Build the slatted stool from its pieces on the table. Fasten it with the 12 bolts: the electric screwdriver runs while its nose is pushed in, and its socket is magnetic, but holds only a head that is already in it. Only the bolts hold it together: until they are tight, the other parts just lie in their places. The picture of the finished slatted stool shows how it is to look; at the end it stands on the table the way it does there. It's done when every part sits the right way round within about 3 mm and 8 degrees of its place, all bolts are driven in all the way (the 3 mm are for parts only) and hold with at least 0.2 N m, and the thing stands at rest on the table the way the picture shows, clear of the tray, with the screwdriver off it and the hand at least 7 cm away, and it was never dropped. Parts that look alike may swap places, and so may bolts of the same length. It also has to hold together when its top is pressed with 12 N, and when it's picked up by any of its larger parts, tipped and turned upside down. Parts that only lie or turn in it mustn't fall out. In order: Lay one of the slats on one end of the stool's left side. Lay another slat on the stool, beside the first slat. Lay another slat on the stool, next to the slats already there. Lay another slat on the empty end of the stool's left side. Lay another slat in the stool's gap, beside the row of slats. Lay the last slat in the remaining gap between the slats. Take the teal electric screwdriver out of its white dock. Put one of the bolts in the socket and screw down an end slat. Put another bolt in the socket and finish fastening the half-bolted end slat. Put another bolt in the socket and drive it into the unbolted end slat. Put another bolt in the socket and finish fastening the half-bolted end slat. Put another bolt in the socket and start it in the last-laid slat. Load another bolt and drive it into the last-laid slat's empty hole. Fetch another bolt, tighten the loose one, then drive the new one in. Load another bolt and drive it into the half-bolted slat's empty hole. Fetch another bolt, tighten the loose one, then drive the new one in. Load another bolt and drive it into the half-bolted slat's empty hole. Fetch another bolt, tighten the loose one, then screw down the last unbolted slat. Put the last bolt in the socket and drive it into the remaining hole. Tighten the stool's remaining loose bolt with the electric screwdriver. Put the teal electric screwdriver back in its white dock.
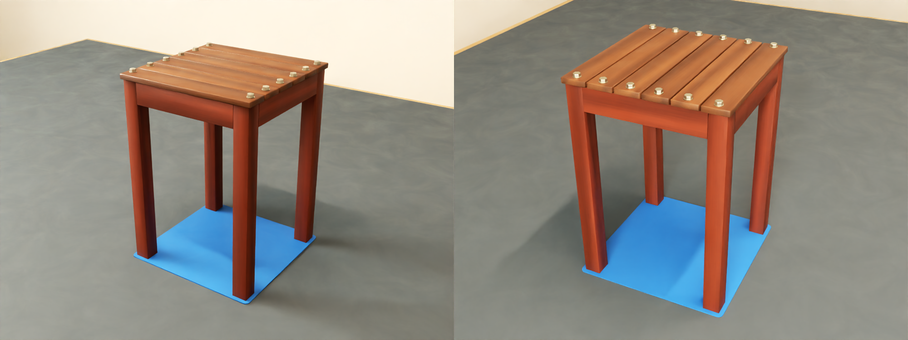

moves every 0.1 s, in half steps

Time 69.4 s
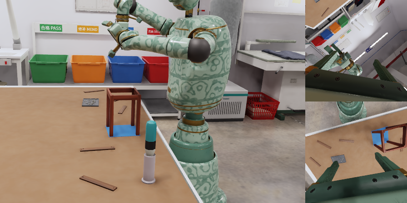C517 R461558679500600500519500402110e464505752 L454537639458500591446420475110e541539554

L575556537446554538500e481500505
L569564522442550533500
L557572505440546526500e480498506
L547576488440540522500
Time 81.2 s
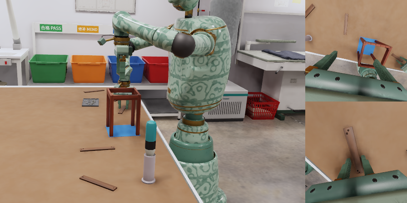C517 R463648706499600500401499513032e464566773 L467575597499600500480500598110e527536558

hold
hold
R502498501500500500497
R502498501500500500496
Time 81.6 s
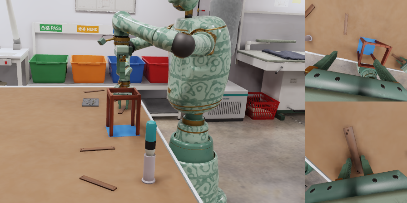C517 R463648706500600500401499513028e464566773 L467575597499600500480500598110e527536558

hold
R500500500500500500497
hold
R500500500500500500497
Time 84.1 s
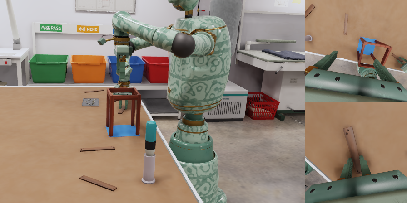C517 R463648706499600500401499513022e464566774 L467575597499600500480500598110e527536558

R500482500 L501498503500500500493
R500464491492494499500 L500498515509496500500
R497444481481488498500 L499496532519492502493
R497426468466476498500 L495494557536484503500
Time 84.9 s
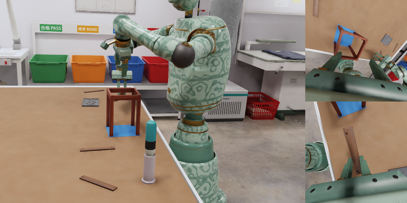C517 R461621694506590457402497481022e469559789 L466573618493590544460457581084e528547558

R485388445427460512500 L495480601571472496493
R489388445427464518500 L495476601571474492500
R489388445425468522500 L494472598573478488493
R490388448423474525500 L495472596574482486500
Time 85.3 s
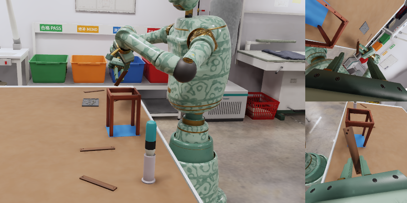C517 R459598683514559420412471463022e475562795 L464568638485559580445428543070e531561560

R488390449424478528500 L496474594572484486493
R489390451426484529500 L496474588570488485500
R488394458432488527500 L498476580566492483493
R491416470445494522500 L497480562554494487500
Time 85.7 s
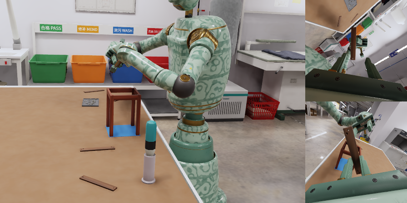C517 R456575673518517403425438475022e478574791 L464563656482517597434425501056e532579567

R493442482460498515500 L499486543536496492493
R498470490479498508500 L498492523519498495500
L500496509507498499493
R501498498498500499500
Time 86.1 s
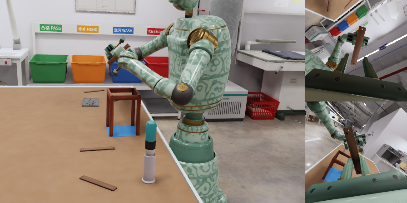C517 R455568670519501402431429486022e479581787 L463561662480501598431429487042e532586572

L503500499500500500493
hold
L500500500500500500497
hold
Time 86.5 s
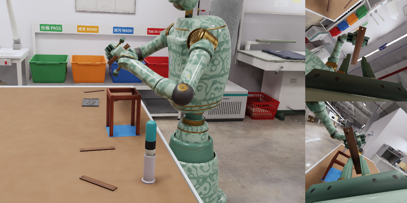C517 R455568670519500402430430486022e479581787 L463562662480500598431429486032e532586572

hold
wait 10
L500498504
L498498514
L495500526
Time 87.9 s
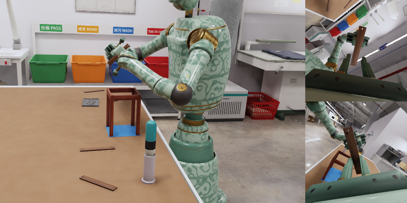C517 R455568670519500402430430486022e479581787 L463562664480501598431429487032e531586573

L492500534
L492500534
L494500528
L497500521
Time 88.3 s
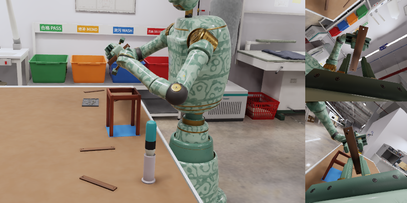C517 R455568670519500402430430486022e479581787 L461562671480500598431429487032e526587576

L499498513
L499498506
L501498503
hold
hold
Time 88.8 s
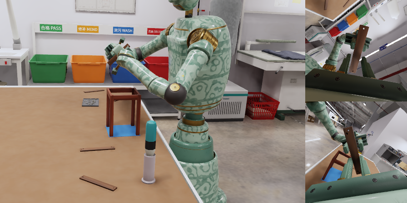C517 R455568670519500402430430486022e479581787 L461562672480501598431429486032e525587577

L502500501500500500497
L502500501500500500496
L500500500500500500509
L500498500500500500497
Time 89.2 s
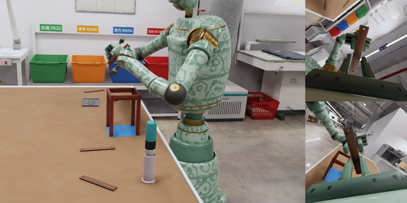C517 R455568670519500402430430486022e479581787 L461562672480501598431429486031e525587577

L500498500500500500497
hold
hold
L502500501500500500496
L502500501500500500509
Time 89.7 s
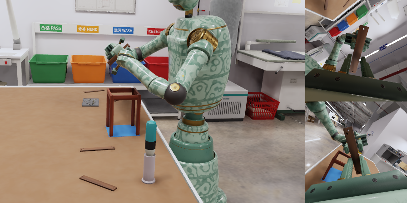C517 R455568670519500402430430486022e479581787 L461562672480501598431429486029e525587577

L502498501500500500497
hold
hold
hold
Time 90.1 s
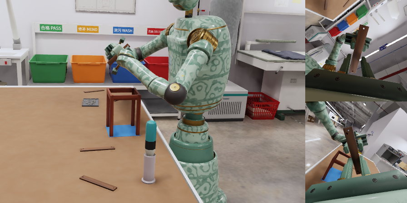C517 R455568670519500402430430486022e479581787 L461561672480501598431429486030e525587577

L501500498500500500509
L501500498500500500497
hold
hold
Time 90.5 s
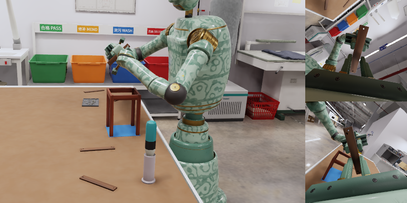C517 R455568670519500402430430486022e479581787 L461562672480501598431429486026e525587577

L502500501500500500497
hold
L502498501500500500497
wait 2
L500500500500502500496
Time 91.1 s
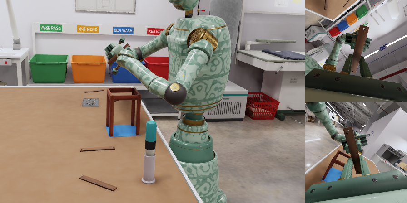C517 R455568670519500402430430486022e479581787 L461562672480501598431429486022e525587577

L500500500500502500509
hold
L502498501
hold
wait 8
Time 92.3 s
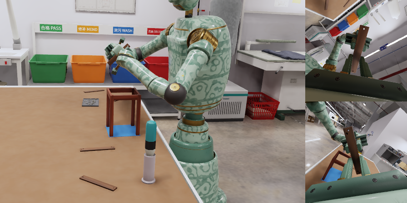C517 R455568670519500402430430486022e479581787 L461562672481501598431429487022e525587577

R502500501499500502514 L502498501500500500504
hold
R502498501500500500500 L500500500
L500500500
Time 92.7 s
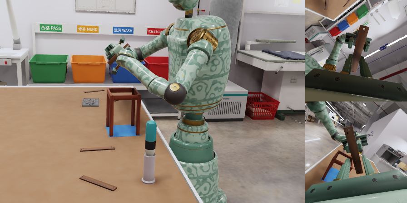C517 R456568670519500402431429487036e479581787 L461562672481501598431429487022e525587577

R501500503
R499500513
R498500525 L502500496
R495502541503500499500 L505502485497500501500
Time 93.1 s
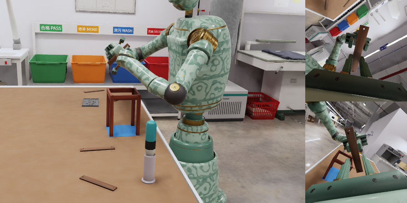C517 R455568673519500402431429486036e480581789 L461562672481501598431429487022e525587577

R493510556509500495503 L506506472490500502500
R493526565518502488500 L508514462477502507500
R496542570531506479493 L510526458463504510500
R499560576543508471500 L511536461449506512500
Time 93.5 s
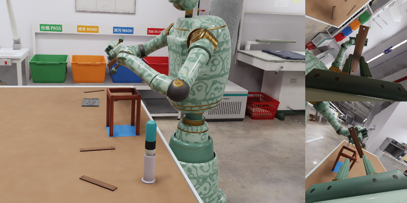C517 R454573686517511402424438479039e485575799 L462565664482515597434425499022e527581570

R503572578552510466500 L507540464437508514500
R504576580555512465500 L505542463433512514500
R503576582556516466500 L504540460433514514500
R504576585558520468500 L505540459433516512500
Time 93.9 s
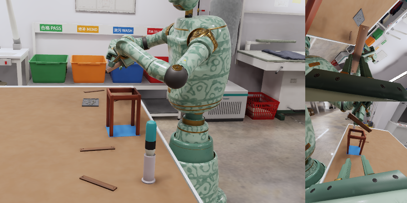C517 R454589703515543411410469470032e490562809 L463573657485555582443427538022e523565565

R504574587557524470500 L506538457432518510500
R505574589555528474500 L506538457434522506500
R505574589554532476500 L506538457435524504500
R505576587553534478500 L508536458434526502500
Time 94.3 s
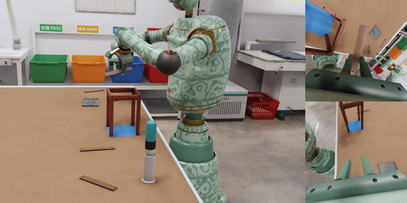C517 R455605721511572431402498483032e495555815 L464582648491586550456451575022e515553566

R504574587555538480500 L508532458436526501500
R504572587553540484500 L507530459440526498500
R504568587553540488500 L506526466447524496500
R505568587552542492500 L505520474460518496500
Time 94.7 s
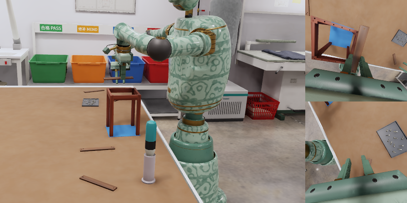C517 R456620740506592460402512514032e497553817 L466588639498599511471489595022e506541572

R506566586550544496500 L505512485476512496500
R507564584548544499500 L503504493488506497500
R505554574543538501500 L503500499
R504540556530528500500
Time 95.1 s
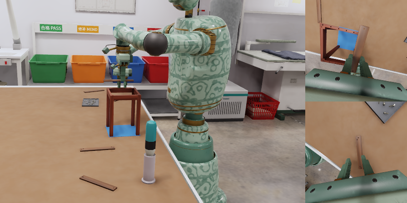C517 R457633758500600491411504546032e498555817 L466590637500600499476500597022e503538575

R503526534520518500500
R503512514
R501502503
hold
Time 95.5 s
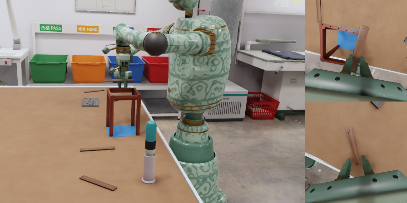C517 R457637762500600500415500553032e498556816 L466590637500600500476500597022e503538575

hold
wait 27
L504504502
L505512502
L512522503
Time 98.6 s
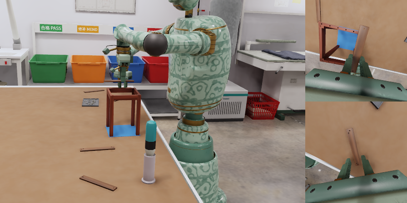C517 R457637762500600500415500553032e498556816 L467591638500600500476500597022e503538575

L514530502500498500500
L514528502
L512524503
L505516502
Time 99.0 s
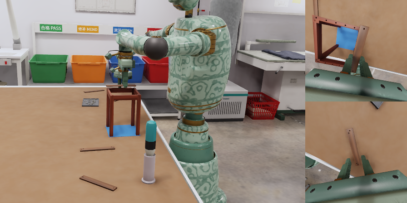C517 R457637762500600500415500553032e498556816 L469597638500600500476500597022e503542574

L502508501
hold
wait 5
L500500500
L500502500
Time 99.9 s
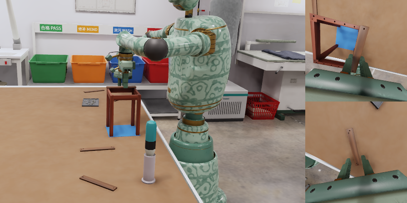C517 R457637762500600500415500553032e498556816 L469598638500600500476500597022e503543574

hold
L500502500
L500502500
L501504498
L501502498500500500500
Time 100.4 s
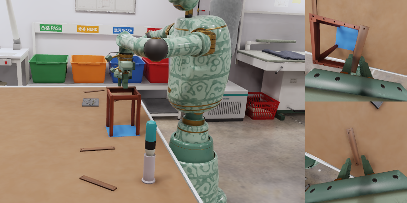C517 R457637762499600500415500553032e498556816 L469598638500600500476500597022e503543574

L503502499
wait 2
L502502501
hold
L501502503
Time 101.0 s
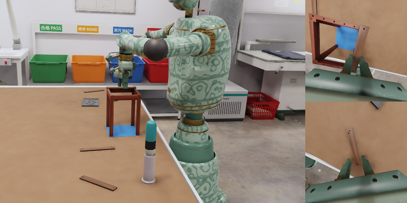C517 R457637762500600500415500553032e498556816 L469599638499600499476500597022e503543574

L499502502
hold
L500502500
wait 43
L500502500500500500514
L500502500500500500505
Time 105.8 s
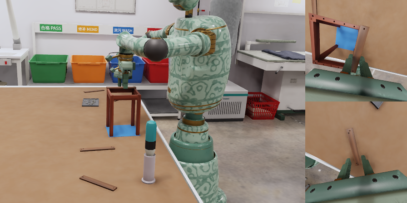C517 R457637762499600500415500553032e498556816 L469599638500600499476500597030e503543574

hold
L502498501500500500493
L502498501
hold
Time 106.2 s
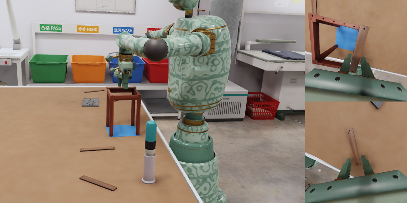C517 R457637762500600500415500553032e498556816 L469599638500600499476500597029e503543574

hold
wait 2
L500500500500500500503
hold
L503500499500500500495
